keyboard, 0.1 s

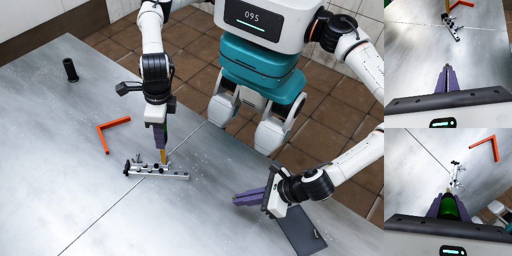R -81 739 588, 0 100 0, 9 0 100, 36. L 145 885 472, -63 74 24, 35 -1 94, 5. Base. Camera 1723, 1 76 65, 100 -1 0

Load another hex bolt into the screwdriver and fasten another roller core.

R> x36 L> a20 w11 i2 e1 j4 x5
